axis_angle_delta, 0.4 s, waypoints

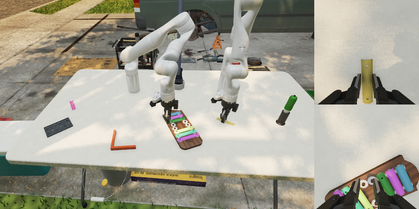R 449 -55 83, 1 4 -100, -100 9 0, 28. L 370 274 26, 0 0 -100, -85 53 0, 24. Camera 1209 -29 790, -78 -9 -62, -9 100 -3

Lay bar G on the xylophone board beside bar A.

left position: 4.0 -4.9 -0.1; rotation: 0.00 -0.01 1.00 18.5; gripper: 2.4
